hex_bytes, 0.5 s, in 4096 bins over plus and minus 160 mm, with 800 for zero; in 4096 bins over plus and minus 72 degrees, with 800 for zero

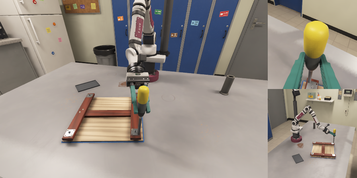R 21 271 312, 10 50 -86, -98 -8 -16, 29. Camera 434, -1 52 85, 100 2 0

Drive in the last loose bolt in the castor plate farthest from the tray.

8047FE7FD7F27FC7ECFFF
